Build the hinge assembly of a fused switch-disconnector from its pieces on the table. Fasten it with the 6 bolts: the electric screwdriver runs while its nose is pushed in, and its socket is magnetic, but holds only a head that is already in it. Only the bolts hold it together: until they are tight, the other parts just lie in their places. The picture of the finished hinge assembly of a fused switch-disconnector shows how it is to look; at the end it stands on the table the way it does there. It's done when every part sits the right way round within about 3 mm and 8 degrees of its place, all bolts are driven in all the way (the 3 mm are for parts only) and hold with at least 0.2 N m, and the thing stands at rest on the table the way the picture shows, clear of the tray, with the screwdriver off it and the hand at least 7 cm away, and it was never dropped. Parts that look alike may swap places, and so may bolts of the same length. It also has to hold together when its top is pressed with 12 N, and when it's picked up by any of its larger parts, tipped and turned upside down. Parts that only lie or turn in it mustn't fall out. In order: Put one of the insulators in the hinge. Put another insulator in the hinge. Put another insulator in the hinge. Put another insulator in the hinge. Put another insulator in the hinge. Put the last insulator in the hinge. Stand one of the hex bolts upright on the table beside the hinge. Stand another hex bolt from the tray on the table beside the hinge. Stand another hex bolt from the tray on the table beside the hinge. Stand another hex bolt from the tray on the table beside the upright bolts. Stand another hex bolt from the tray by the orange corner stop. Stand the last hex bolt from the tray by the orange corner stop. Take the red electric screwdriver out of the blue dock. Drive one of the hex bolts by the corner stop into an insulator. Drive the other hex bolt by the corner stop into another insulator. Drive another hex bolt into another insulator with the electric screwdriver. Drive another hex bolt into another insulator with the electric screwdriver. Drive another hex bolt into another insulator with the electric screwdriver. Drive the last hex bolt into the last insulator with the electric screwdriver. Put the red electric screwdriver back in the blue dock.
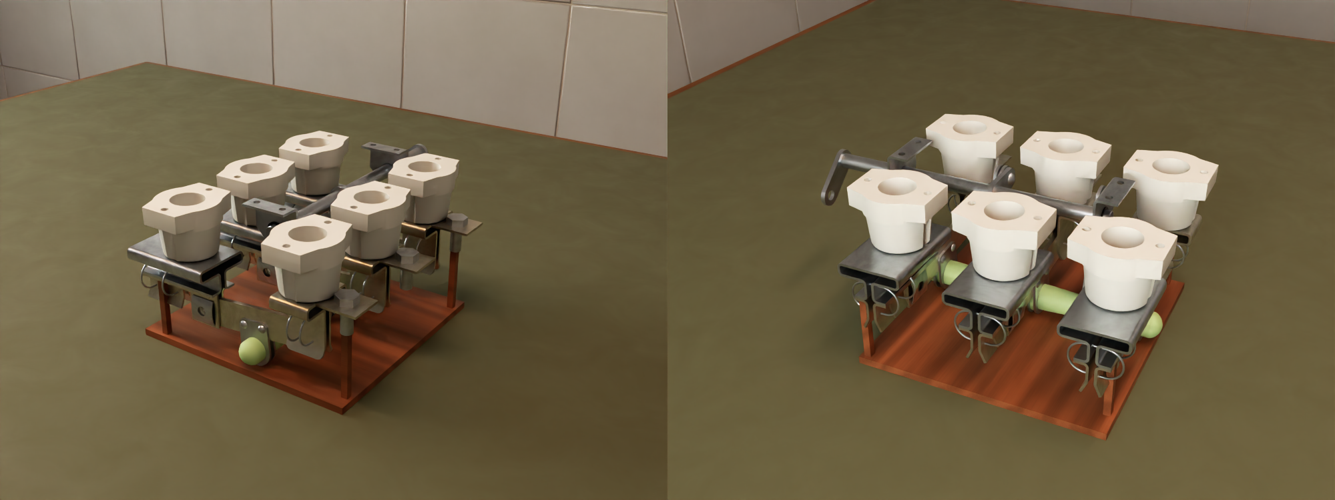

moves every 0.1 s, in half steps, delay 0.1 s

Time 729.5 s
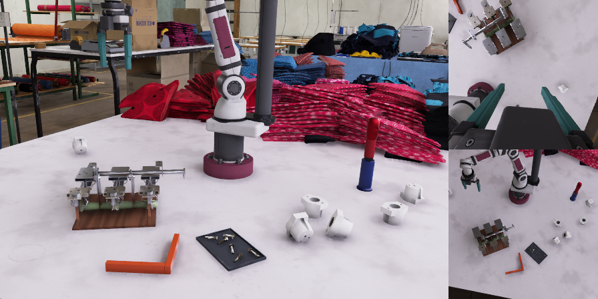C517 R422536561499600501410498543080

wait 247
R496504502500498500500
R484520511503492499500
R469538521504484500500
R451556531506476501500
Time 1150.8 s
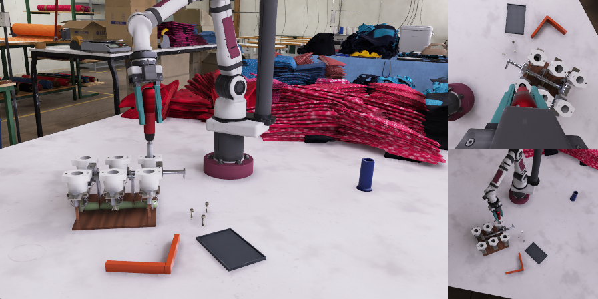C517 R455566515511597477413498450035

hold
hold
hold
hold
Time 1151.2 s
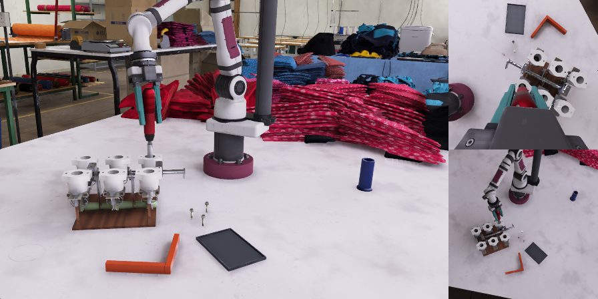C517 R455566515512597477413499450035

R500506500
hold
hold
hold
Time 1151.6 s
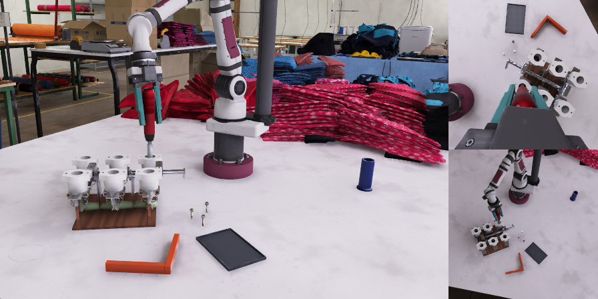C517 R455566515512597477413499450035

R500506500
hold
hold
R500506500
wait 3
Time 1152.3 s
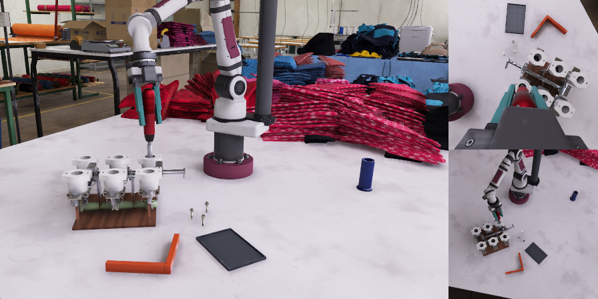C517 R455567515512597478413499450035

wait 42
R500490500
R502466501
R503442499500502500500
R502422497500504500500
R510416483500514500500
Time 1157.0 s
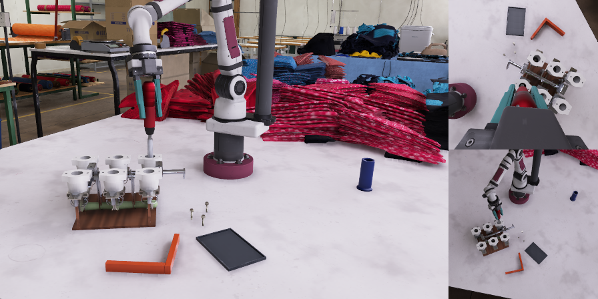C517 R455560515511597478413499450035

R522416462500530500500
R533436445500544500500
R541468438498552499500
R546502439498556499500
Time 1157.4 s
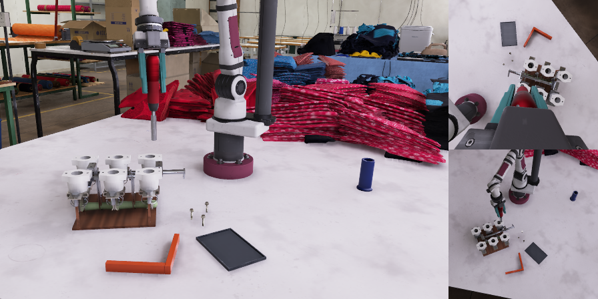C517 R460544508506597477405499469035

R549528441497554498500
R551552446497550498500
R549570452498546499500
R542580460498542499500
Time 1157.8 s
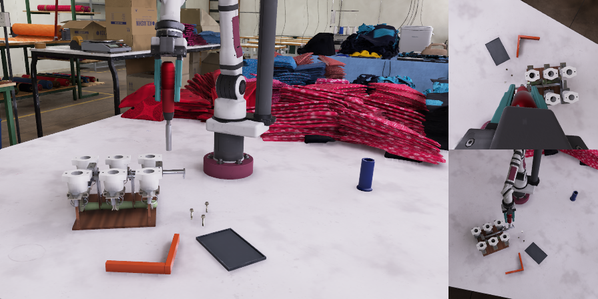C517 R470549495496597475400498509035

R535586465498536499500
R531586472498528499500
R528580477500522500500
R520566486500514500500
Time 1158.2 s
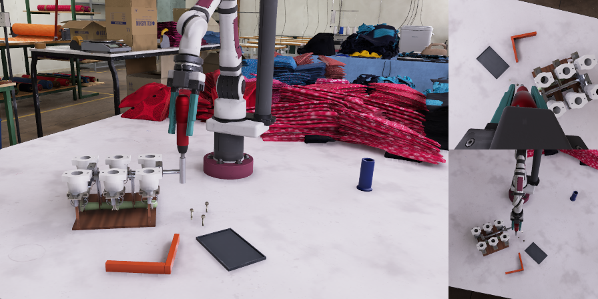C517 R478568487490597476406499535035

R510552494
R504532500499502497500
R501512503
R499500502500500500500
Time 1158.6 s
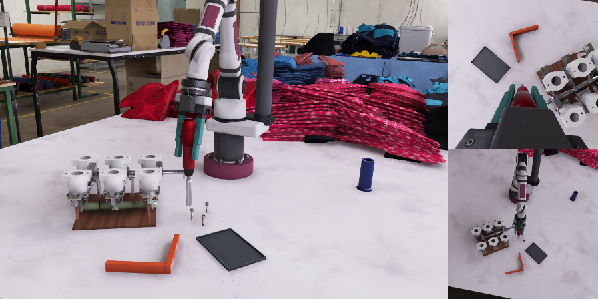C517 R481579485489597477409499541035

hold
hold
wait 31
R501504505
R506510513
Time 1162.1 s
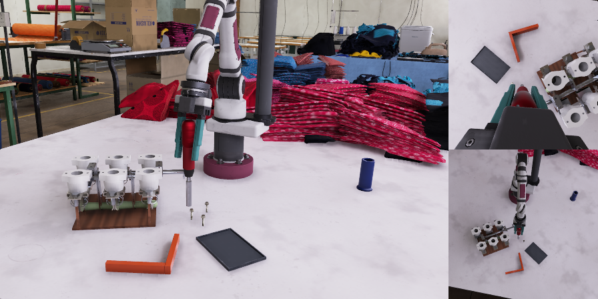C517 R481579485489597477409499541035

R508512514
R506510513
R506506510
hold
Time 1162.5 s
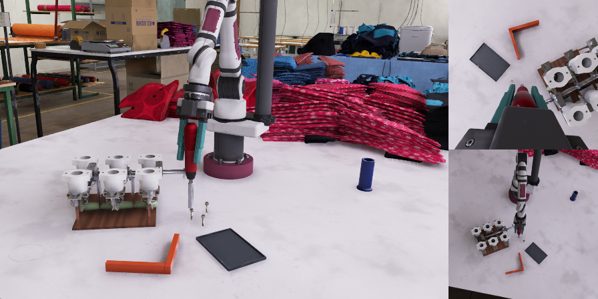C517 R482582488489597477409499541035

hold
hold
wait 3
R500500500
R500504500
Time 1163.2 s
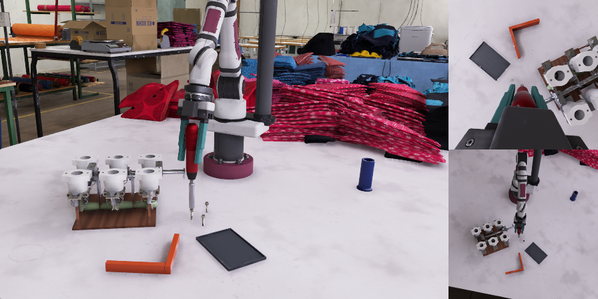C517 R483582488489597477409499541035

R500506500
R500506500
R500504500
hold
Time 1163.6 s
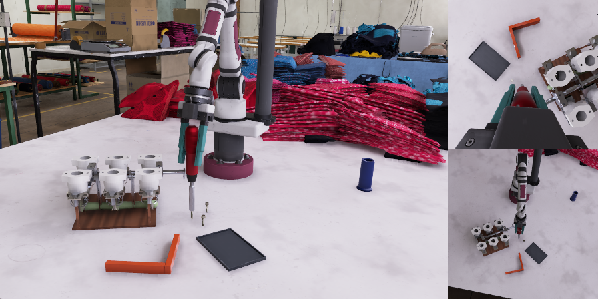C517 R483584488489597477409499542035

hold
hold
hold
hold
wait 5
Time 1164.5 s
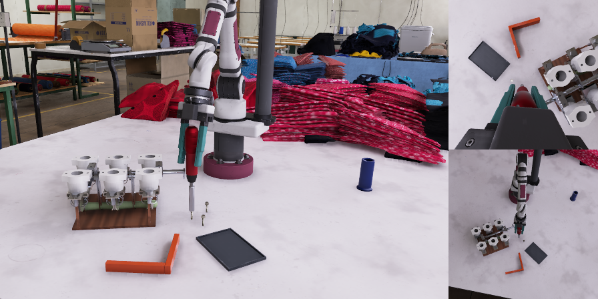C517 R483584488489597477409499541035

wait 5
R500492500
R498472499
R497454498
R493442500500502500500
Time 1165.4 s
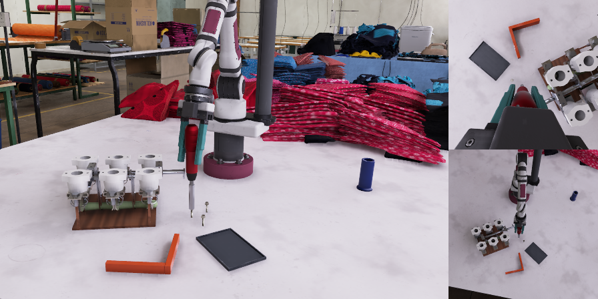C517 R483582488489597477409499541035

R486434503
R476424505500504500500
R468414507500506500500
R463408511499506502500
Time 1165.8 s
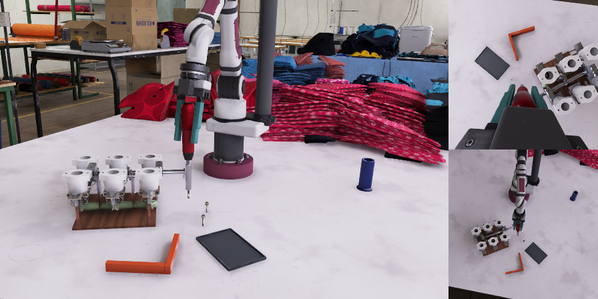C517 R480568489489597477410499543035

R460408513499508502500
R456412516499510502500
R449418519499510502500
R440422523502512501500
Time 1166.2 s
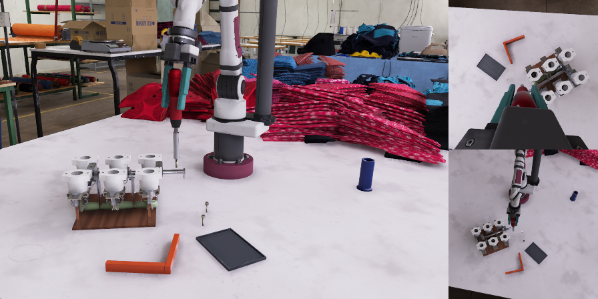C517 R471548492487597478412500548035

R431428526502514501500
R423440531499514502500
R418454537499516502500
R413472541501518503500
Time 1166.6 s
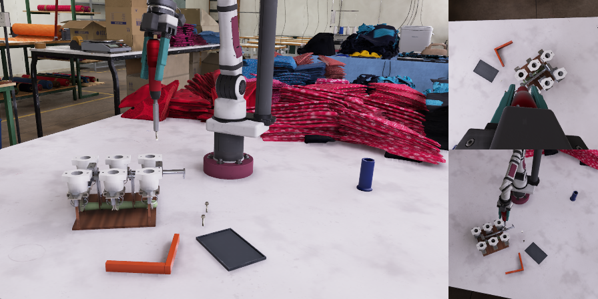C517 R457533498486597479417500556035

R413496544501518503500
R419528543501516503500
R430552540502514501500
R445566535502512501500
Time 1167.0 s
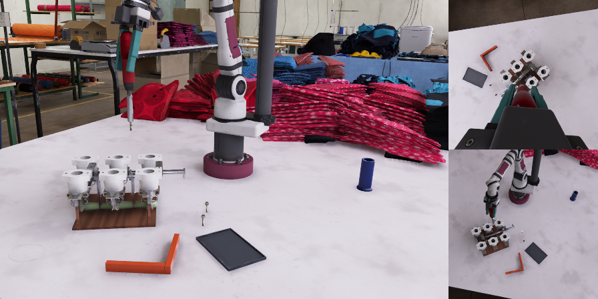C517 R440532507483597480424500565035

R463566527502508501500
R479552516502504501500
R490534508
R497516505502502501500
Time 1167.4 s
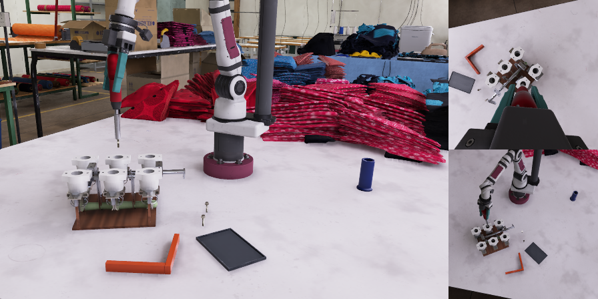C517 R431545512481597482428499570035

R499502502
hold
hold
hold
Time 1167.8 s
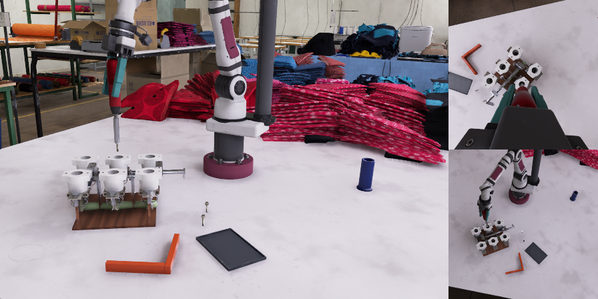C517 R430548513481597483429499570035

hold
hold
hold
hold
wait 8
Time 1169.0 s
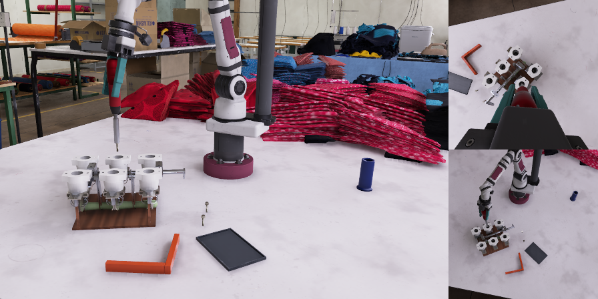C517 R430548513481597483429498570035

R502510501
R503528499
R503540499
R502542501
R502532501
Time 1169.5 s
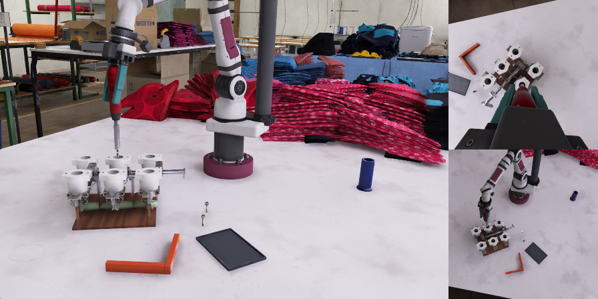C517 R431553512481597483429498570035

R502520501
R500512500
R498508499
R501506498
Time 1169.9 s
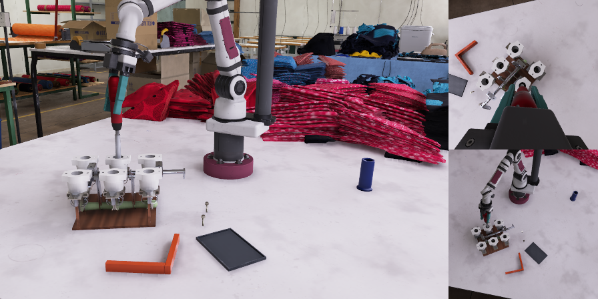C517 R431559513481597483429499570035

R501506498
R500504500
hold
hold
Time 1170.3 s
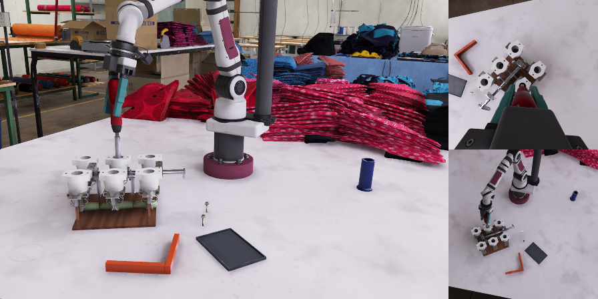C517 R431560512481597483429498570035

hold
R500498500498500499500
hold
hold
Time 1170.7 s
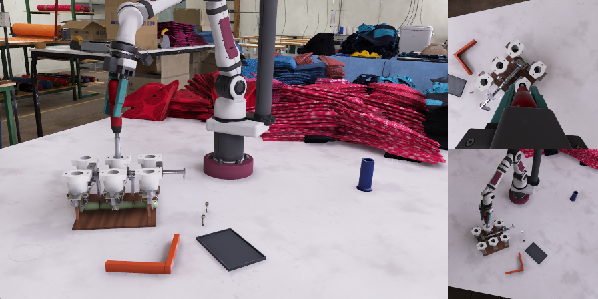C517 R431560512481597483429499570035

hold
R500504500
R500510500
R502512501
R502512501
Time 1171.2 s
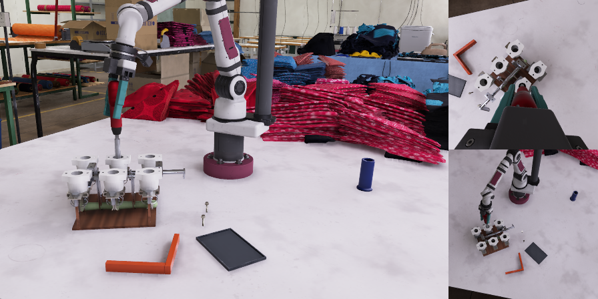C517 R431562512481597482429499570035

R501514498
R501514498
R500510500
R500512500
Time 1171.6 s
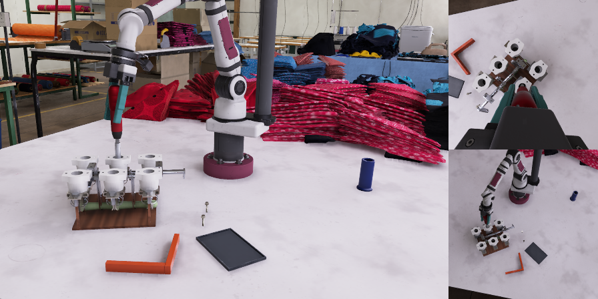C517 R431564512481597483429498570035

R500510500
hold
hold
hold
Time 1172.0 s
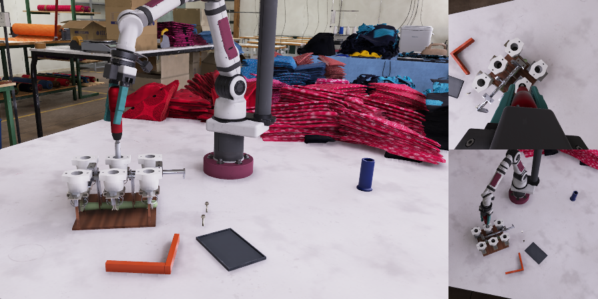C517 R431565513481597483429499570035

R501508498
hold
R500508500
hold
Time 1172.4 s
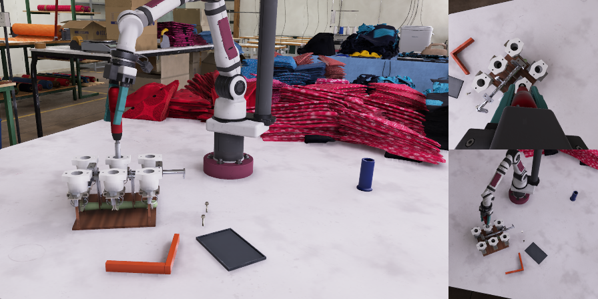C517 R431565512481597483429498570035

hold
R503508499
hold
hold
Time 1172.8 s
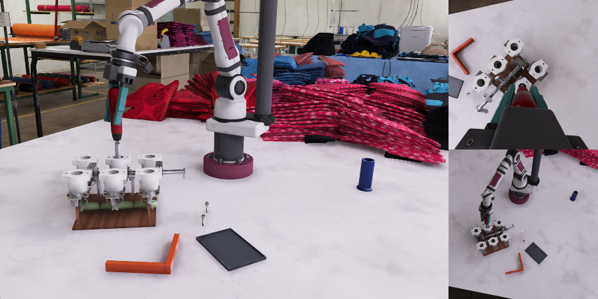C517 R431566513481597483429499570035

hold
hold
hold
R500508500
